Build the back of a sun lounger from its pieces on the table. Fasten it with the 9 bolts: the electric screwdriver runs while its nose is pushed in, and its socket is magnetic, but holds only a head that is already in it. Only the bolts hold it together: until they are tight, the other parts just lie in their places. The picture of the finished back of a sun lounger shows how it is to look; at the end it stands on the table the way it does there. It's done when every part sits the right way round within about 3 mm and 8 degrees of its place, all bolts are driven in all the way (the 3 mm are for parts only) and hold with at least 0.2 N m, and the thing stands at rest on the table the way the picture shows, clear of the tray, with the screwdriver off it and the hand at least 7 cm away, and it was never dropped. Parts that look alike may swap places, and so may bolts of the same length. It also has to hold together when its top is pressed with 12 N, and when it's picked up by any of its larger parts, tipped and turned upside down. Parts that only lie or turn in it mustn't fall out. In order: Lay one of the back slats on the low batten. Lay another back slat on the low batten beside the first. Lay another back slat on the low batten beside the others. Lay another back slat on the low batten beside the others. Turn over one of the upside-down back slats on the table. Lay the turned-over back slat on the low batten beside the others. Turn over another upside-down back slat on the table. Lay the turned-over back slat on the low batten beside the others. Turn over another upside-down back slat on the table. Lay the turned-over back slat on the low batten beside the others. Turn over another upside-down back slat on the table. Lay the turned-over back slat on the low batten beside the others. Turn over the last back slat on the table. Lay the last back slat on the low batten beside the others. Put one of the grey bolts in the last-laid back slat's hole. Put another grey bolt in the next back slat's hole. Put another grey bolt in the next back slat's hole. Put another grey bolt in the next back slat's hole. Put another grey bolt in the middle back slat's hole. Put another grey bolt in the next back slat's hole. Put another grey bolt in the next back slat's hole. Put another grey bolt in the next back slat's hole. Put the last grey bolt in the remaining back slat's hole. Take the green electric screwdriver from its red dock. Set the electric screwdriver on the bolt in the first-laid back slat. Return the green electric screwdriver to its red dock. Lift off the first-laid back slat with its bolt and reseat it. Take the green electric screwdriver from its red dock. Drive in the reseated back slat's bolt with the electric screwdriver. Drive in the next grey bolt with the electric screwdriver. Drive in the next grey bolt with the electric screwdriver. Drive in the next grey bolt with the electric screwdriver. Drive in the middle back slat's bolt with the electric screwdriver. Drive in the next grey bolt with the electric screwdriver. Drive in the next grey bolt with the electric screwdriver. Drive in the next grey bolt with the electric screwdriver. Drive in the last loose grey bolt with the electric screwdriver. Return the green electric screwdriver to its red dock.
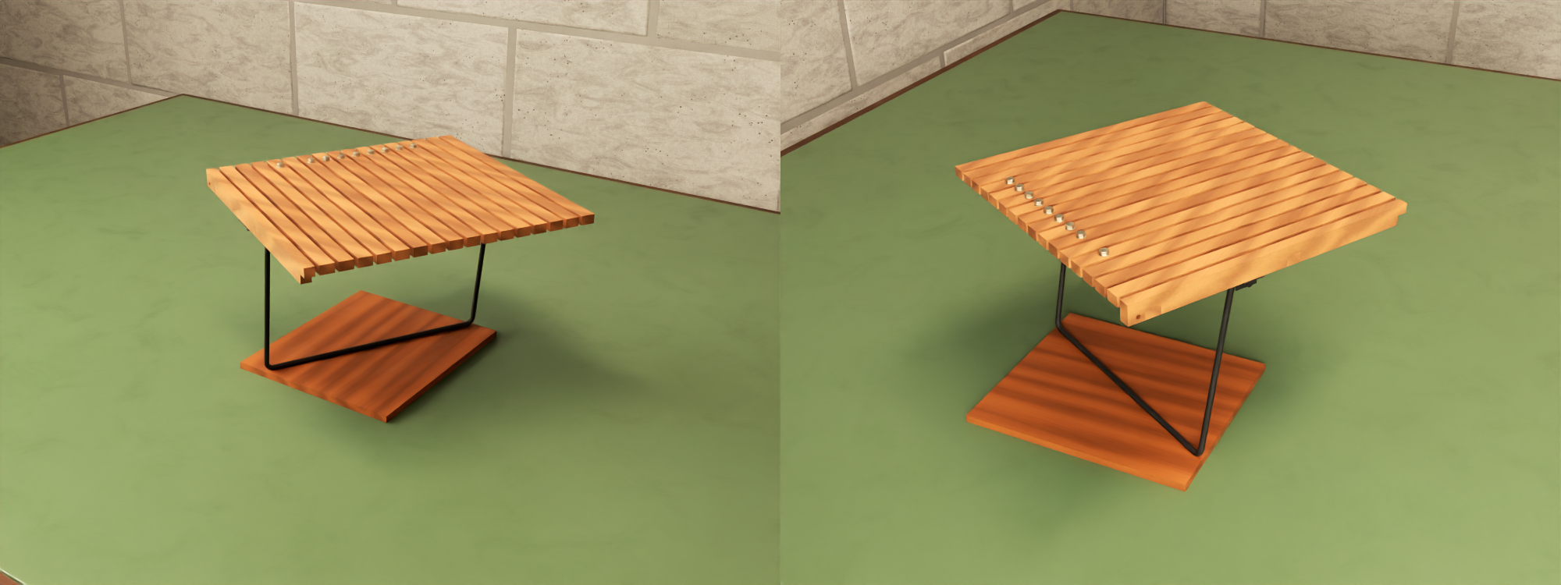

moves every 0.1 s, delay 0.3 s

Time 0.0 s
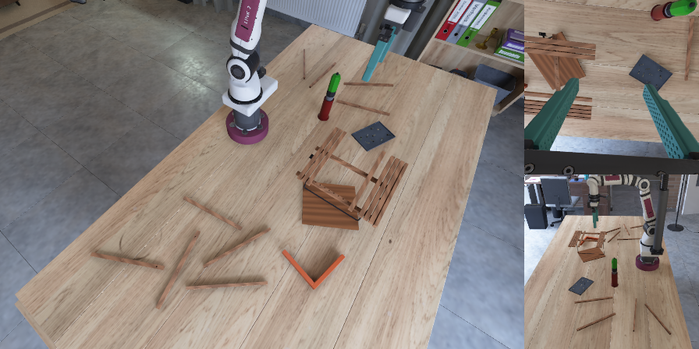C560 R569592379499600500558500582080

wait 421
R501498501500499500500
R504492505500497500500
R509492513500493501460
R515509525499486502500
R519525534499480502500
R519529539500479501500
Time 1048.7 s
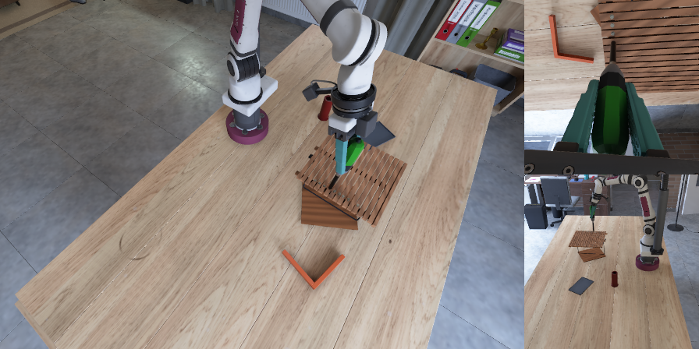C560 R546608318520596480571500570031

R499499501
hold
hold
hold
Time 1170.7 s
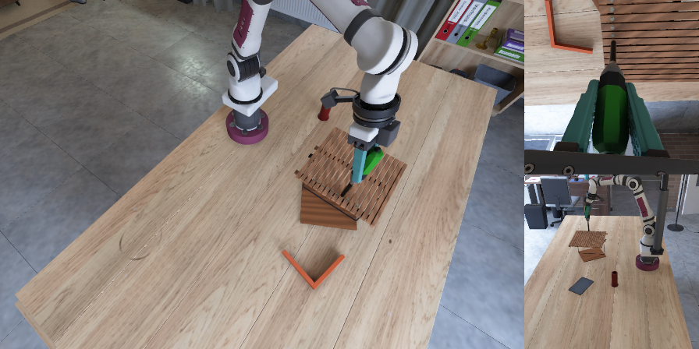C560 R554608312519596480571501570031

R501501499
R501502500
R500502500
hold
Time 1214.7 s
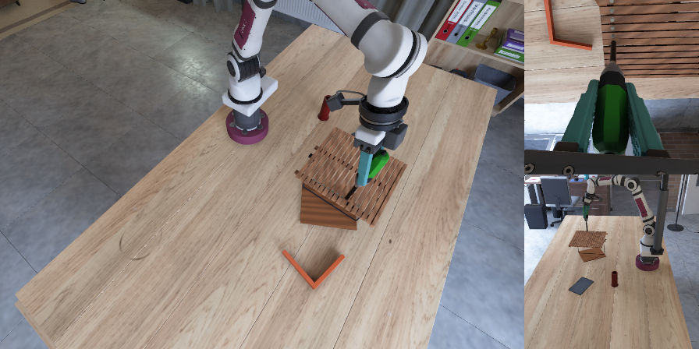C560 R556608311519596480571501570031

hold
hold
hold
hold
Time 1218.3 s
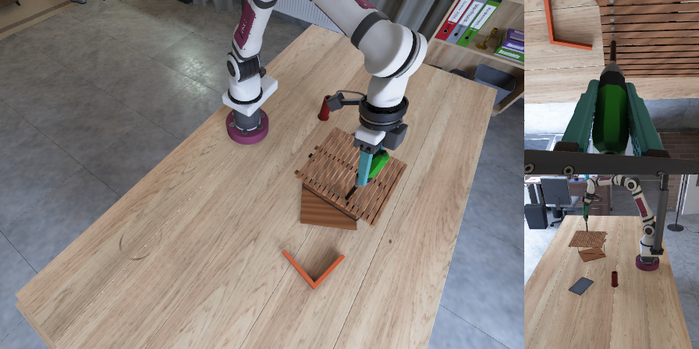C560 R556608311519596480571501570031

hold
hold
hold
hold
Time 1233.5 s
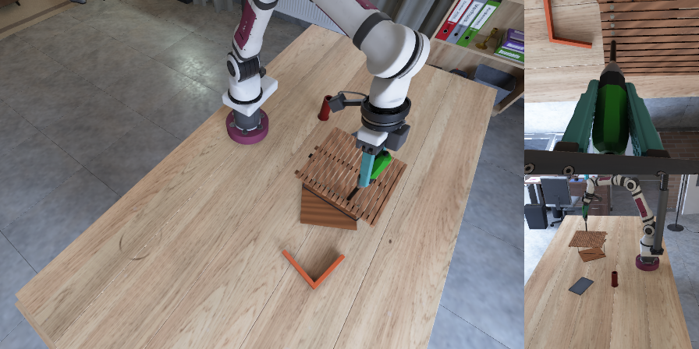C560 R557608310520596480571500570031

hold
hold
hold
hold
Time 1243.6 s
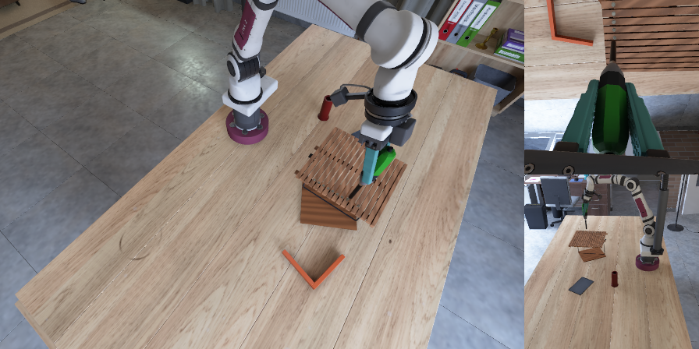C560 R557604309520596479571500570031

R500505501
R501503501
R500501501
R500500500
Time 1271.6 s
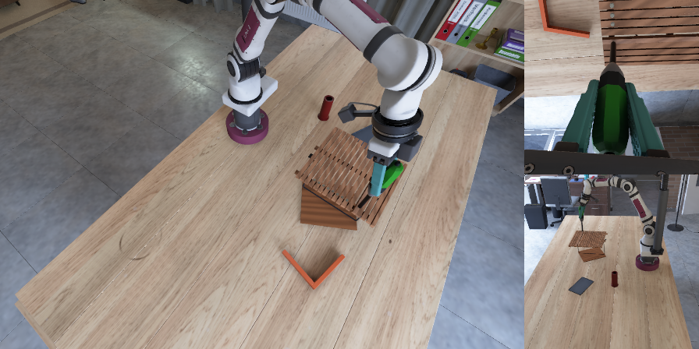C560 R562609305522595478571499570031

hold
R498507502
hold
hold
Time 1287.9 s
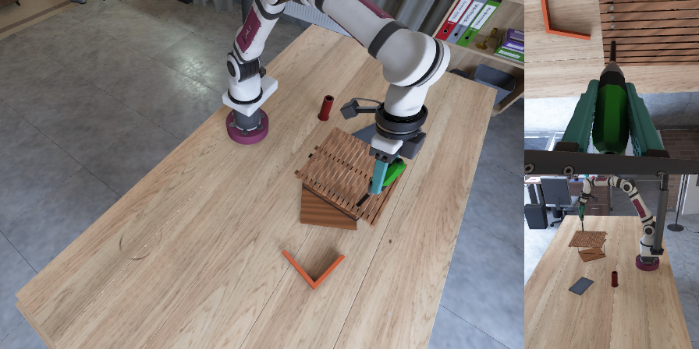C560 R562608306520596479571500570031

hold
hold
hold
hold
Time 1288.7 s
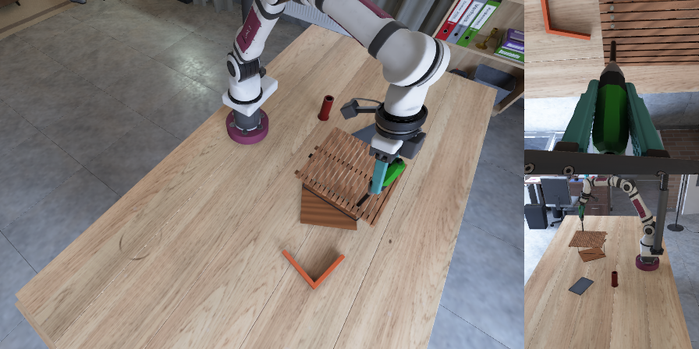C560 R562608306520596479571500570031

R499501499
R500502499
R500503500
hold
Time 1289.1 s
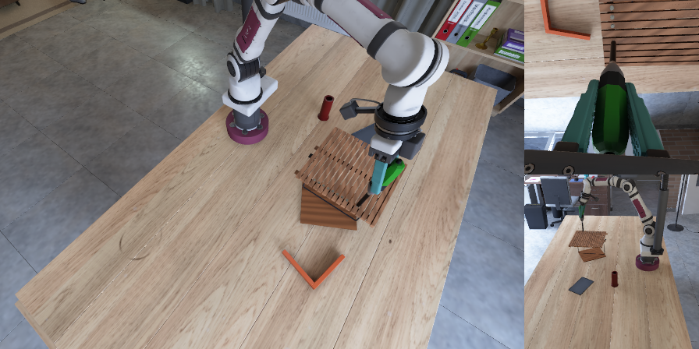C560 R562608306520596480571500570031

hold
hold
R500502500
R500503500
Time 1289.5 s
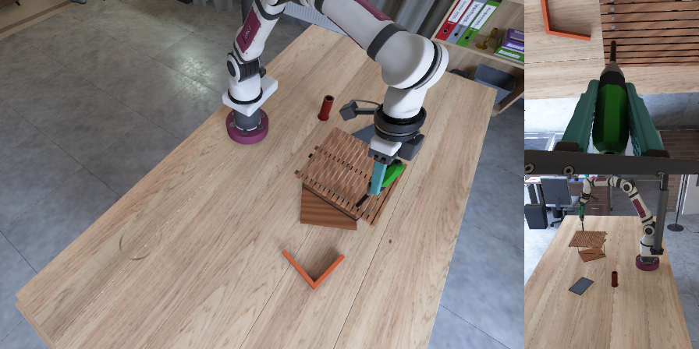C560 R562608306520596480571500570031

R500504500
R500504500
R500504500
hold
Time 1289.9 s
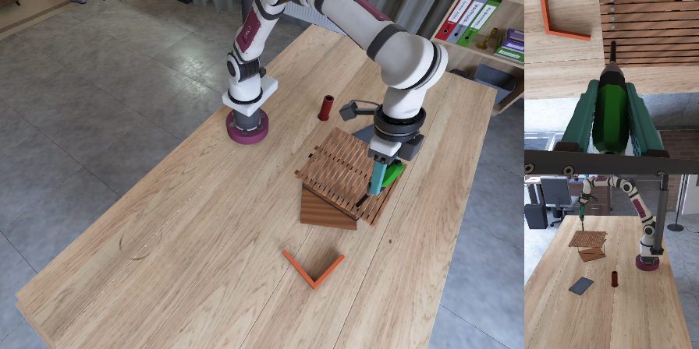C560 R562608306520596480571500570031

hold
hold
hold
hold
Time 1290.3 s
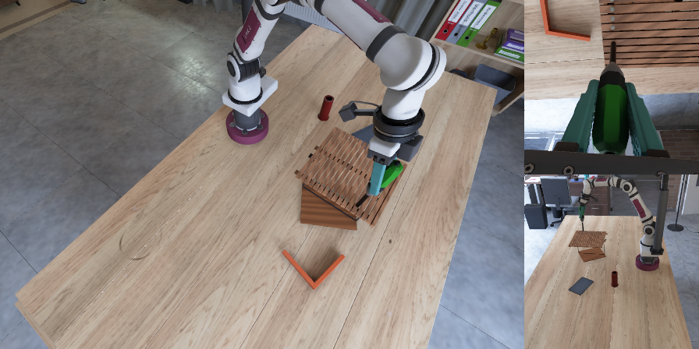C560 R562609306520596480571500570031

R500504499
hold
hold
R500503500
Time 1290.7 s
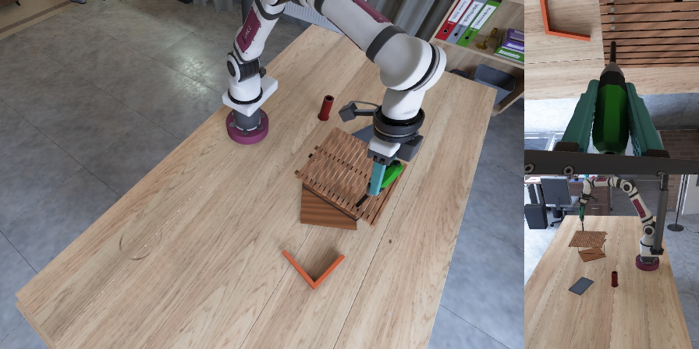C560 R562609306520596480571500570031

hold
hold
hold
R501504500
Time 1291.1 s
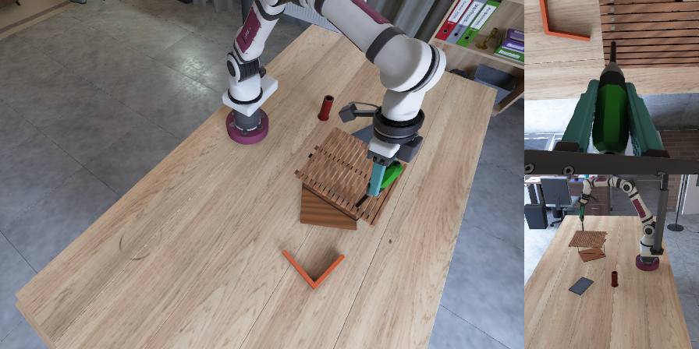C560 R562609305520596480571500570031

hold
hold
hold
R500504499
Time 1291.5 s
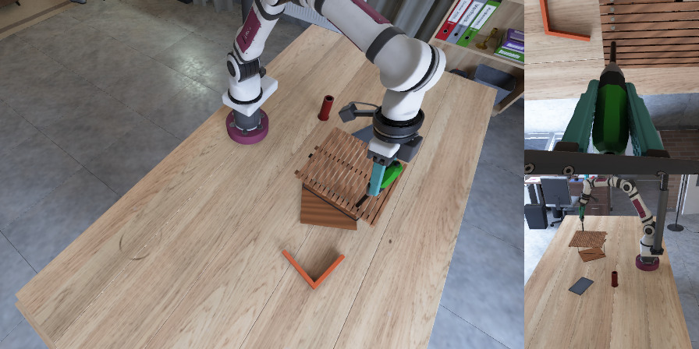C560 R562609306520596480571500570031

hold
hold
hold
hold
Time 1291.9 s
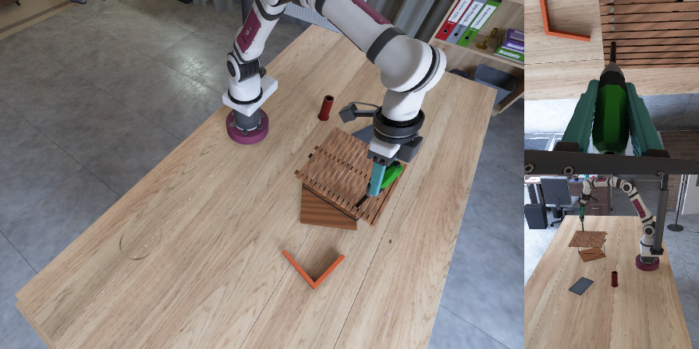C560 R562610305520596480571500570031

hold
R501504500
hold
hold
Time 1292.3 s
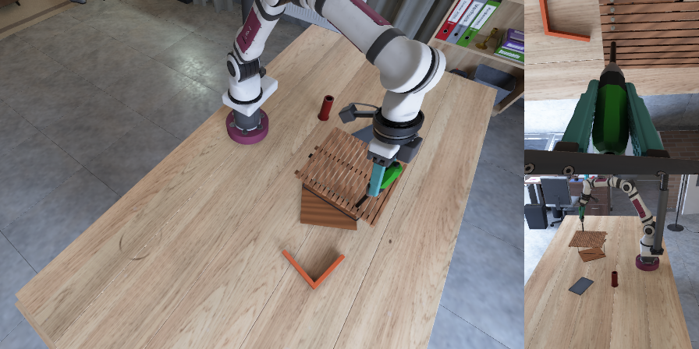C560 R562610305520596480571500570031

R500503500
hold
hold
hold
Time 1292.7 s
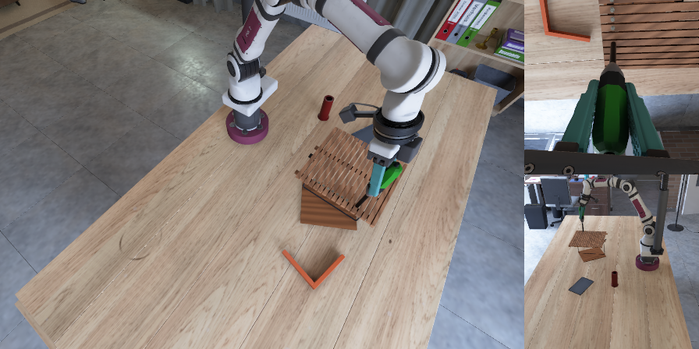C560 R562610306520596480571500570031

R501504499
hold
hold
R500503500
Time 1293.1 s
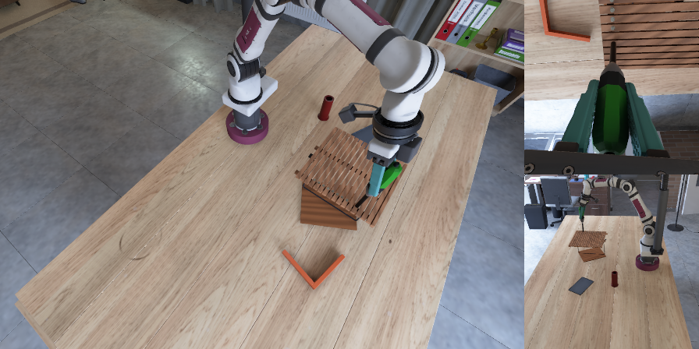C560 R562610306520596480571500570031

hold
hold
hold
hold
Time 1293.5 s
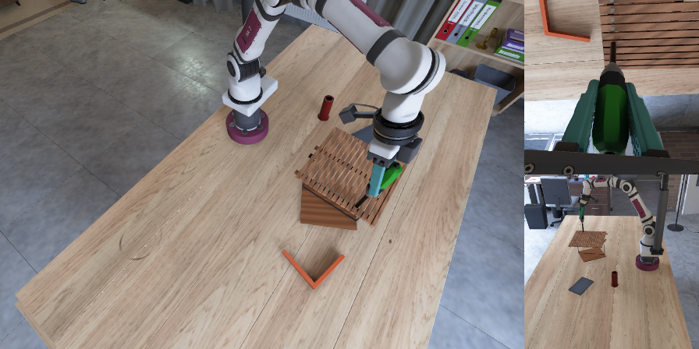C560 R562610305520596480571500570031

hold
hold
hold
hold
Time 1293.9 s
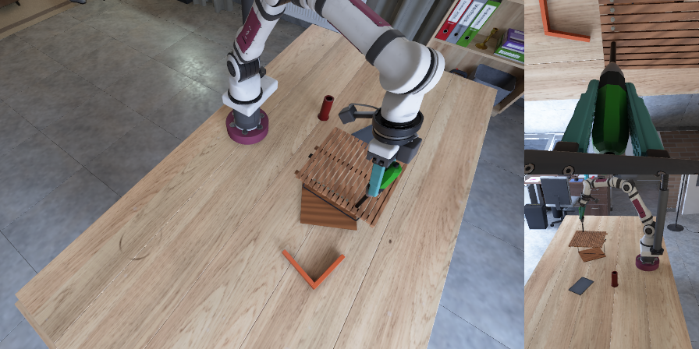C560 R562610305520596480571500570031

hold
hold
hold
hold
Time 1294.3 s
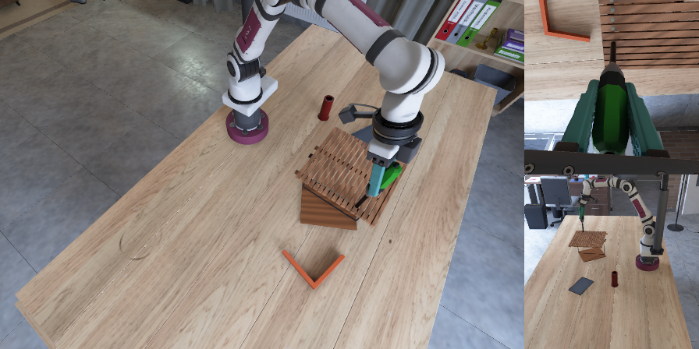C560 R562610305520596480571500570031

hold
hold
hold
hold
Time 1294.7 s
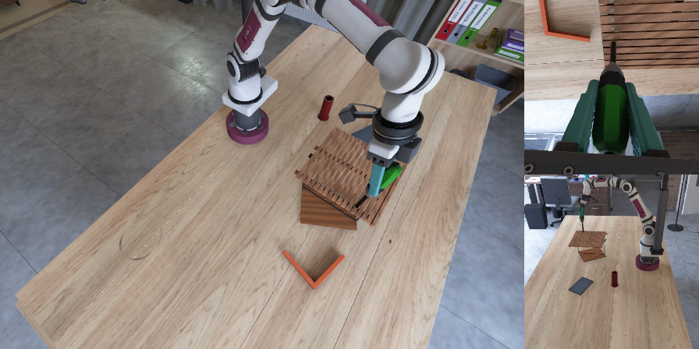C560 R562610305520596480571500570031

hold
hold
hold
R500501500
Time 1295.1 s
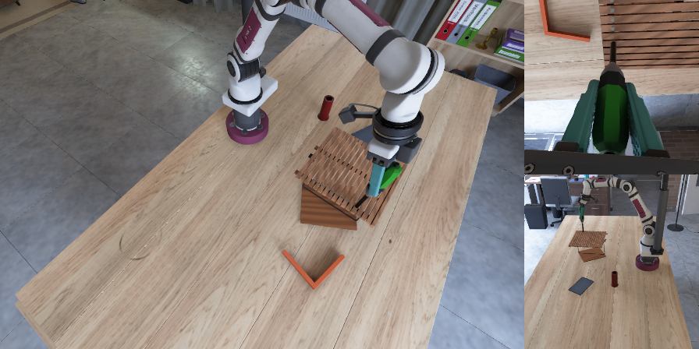C560 R562610305520596480571500570031

R499498499501500499500
R496498496504500496500
R493500493506500494500
R491501491508500492500
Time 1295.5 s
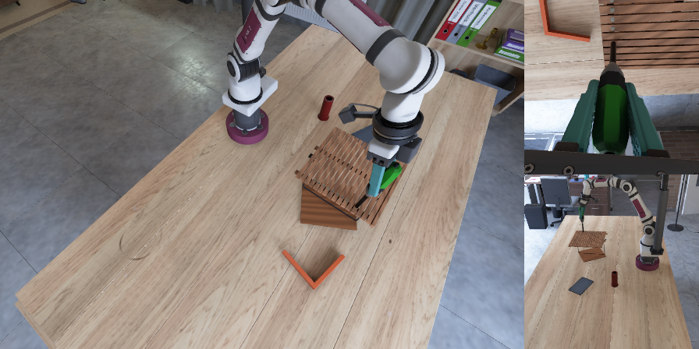C560 R562610306520596480571500570031

R489502490510500490500
R488503489511501489500
R488503489511501490500
R489504490509500491500
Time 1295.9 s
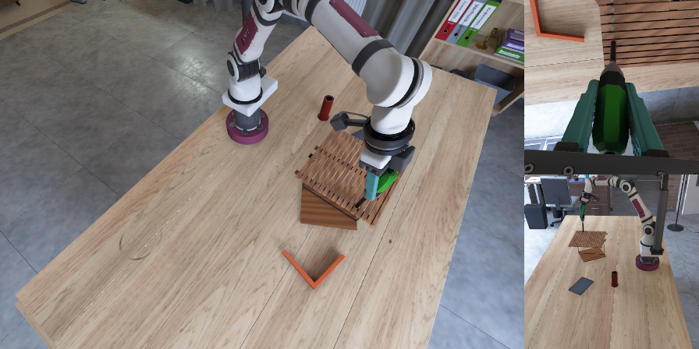C560 R559610303529595489570487570031

R491503491508500492500
R493501493506500494500
R495499495503500497500
R497492497
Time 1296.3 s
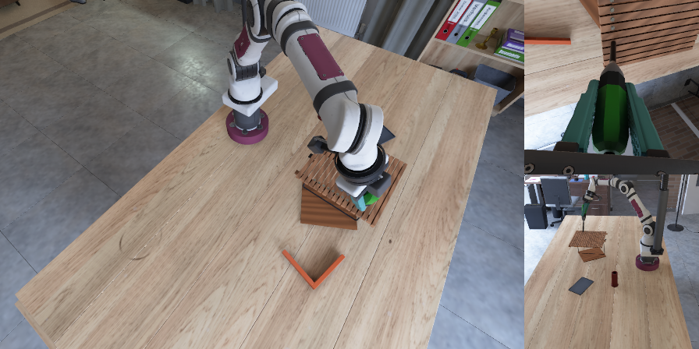C560 R554611298545589504566464566031

R499488499
R500491500
hold
R500499501501500499500
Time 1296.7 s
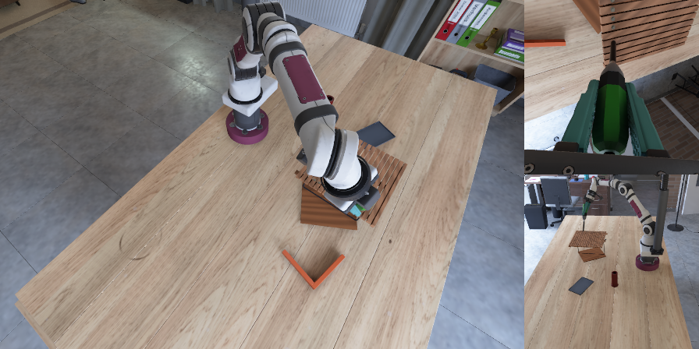C560 R552610296550586509564456563031

hold
hold
hold
hold
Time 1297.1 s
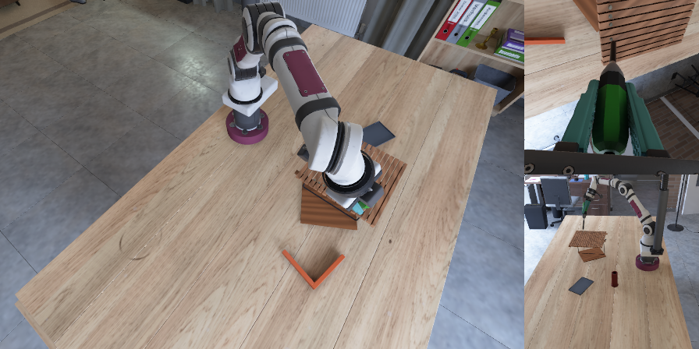C560 R552608296550586509564456563031

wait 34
R501495501
R503485505499498500500
R509479513498494501500
R519482528497488501500
R525488542496484501500
R525491548496482501500
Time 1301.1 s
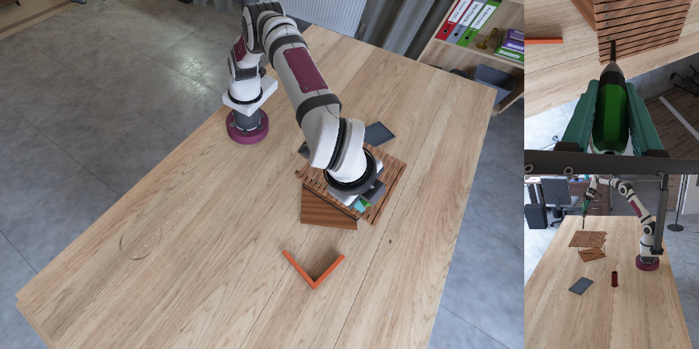C560 R553607297551586510563455563031

R522493550496480501500
R519495551496480500500
R517496551496479500500
R515497551496478501500
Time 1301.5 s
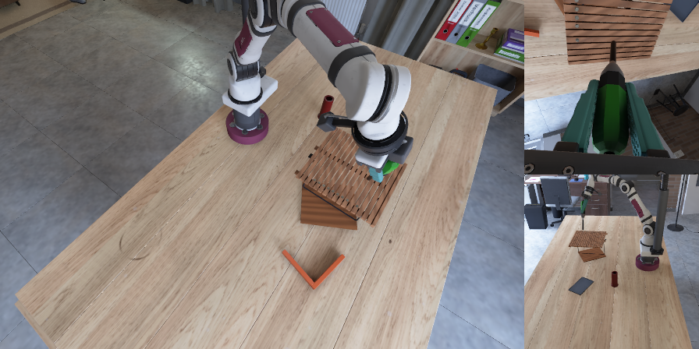C560 R562600313546587515548461579031

R514499552496478500500
R513502553496477500500
R511505553496475500500
R509507554495474499500
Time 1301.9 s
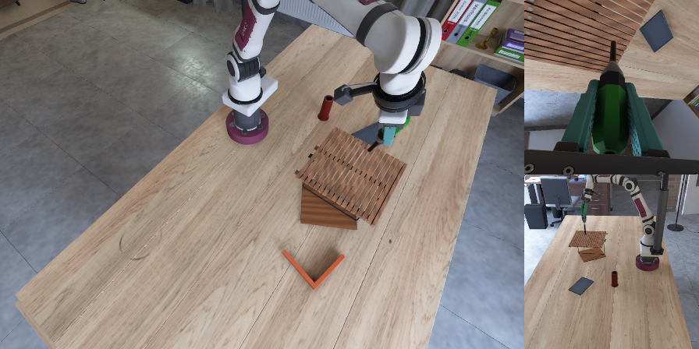C560 R570598335540589521522468592031

R508508553495473498500
R508510553495472498500
R507511553495471498500
R504511553495470498500
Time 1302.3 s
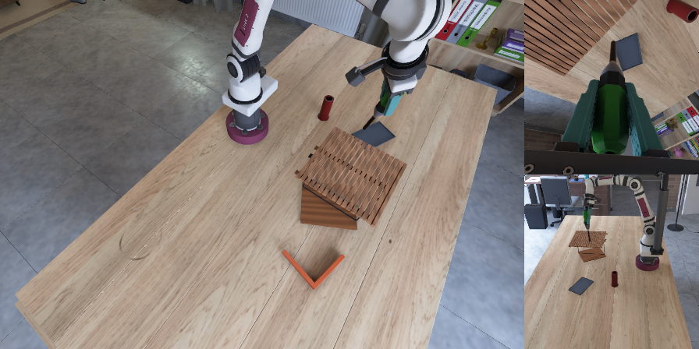C560 R575600355532591527491475596031

R501511553495469498500
R497510554496469497500
R493510554496469497500
R489511552496468497500
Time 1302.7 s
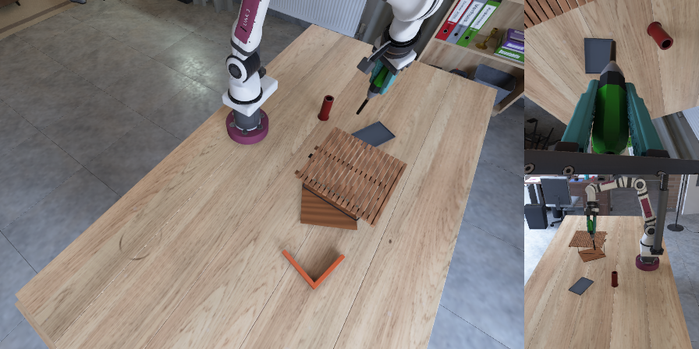C560 R578605379522593530451484586031

R485512551497467497500
R483513549497467497500
R482515545497469497500
R482518536498474497500
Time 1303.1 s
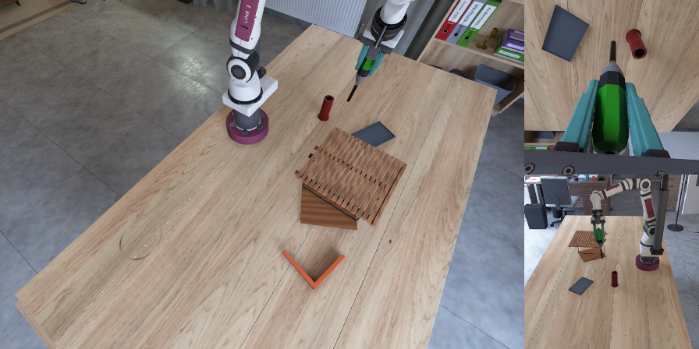C560 R575610405511595530414494550031

R486522524500481498500
R493529511
R498534503500498500500
R500537500
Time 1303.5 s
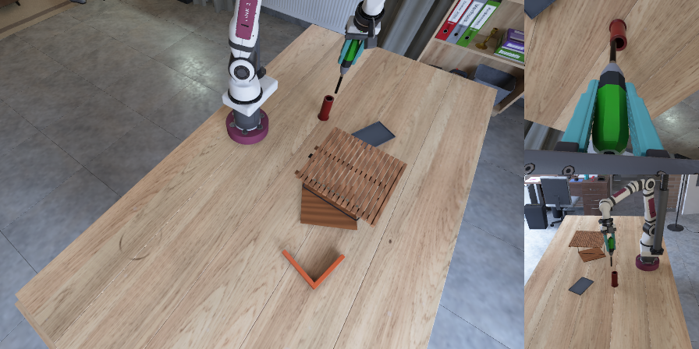C560 R569616423503596527401500512031

R500536500
R500533500
R499529499
R499520499
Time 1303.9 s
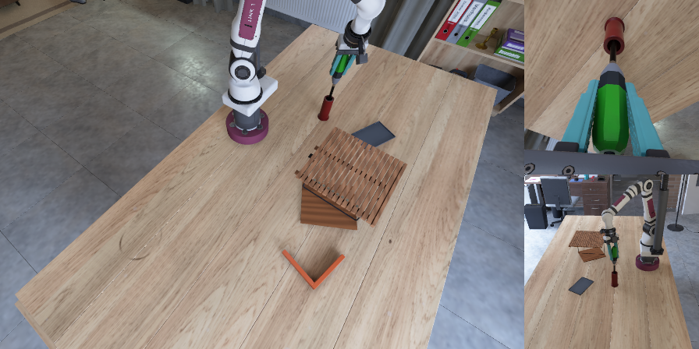C560 R566632427500596528400500499031

R501489500500500500500
R501481501
hold
hold
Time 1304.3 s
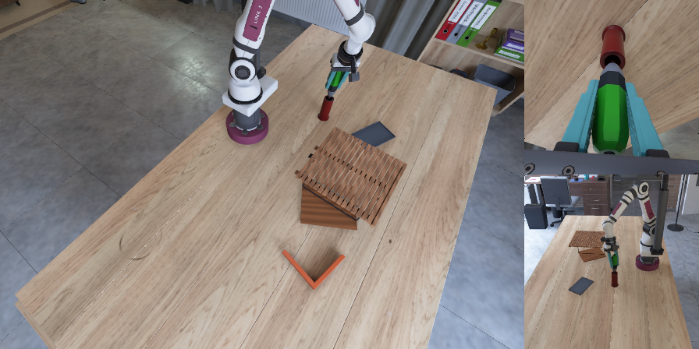C560 R566645427501596528400501499031

hold
R500498499
R500503499
R499514498
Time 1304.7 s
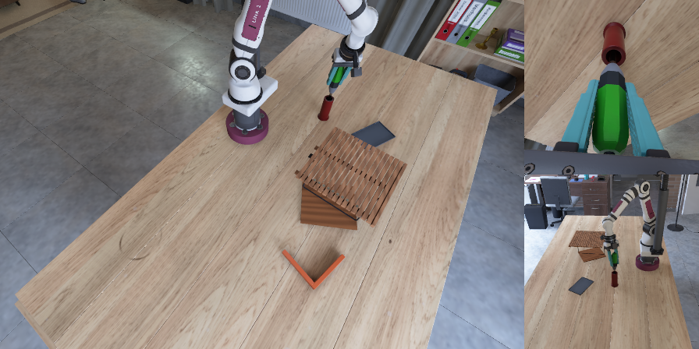C560 R566640428500596528400500499031

R499520497
R499517498
R500511500
R500507500
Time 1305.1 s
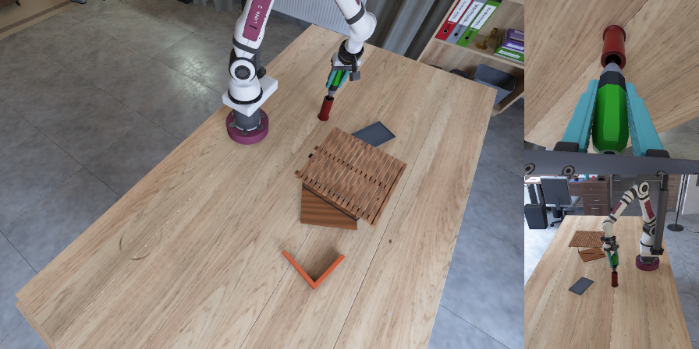C560 R566645427500596528400500499031

R500504500
R500502500
hold
hold
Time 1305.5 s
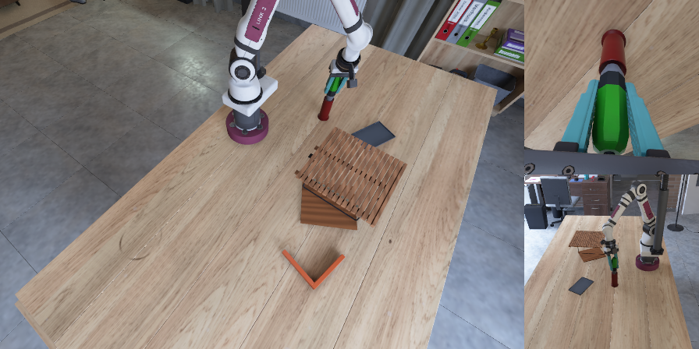C560 R566650427500596528400500499031

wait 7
R500501499500500500525
hold
hold
hold
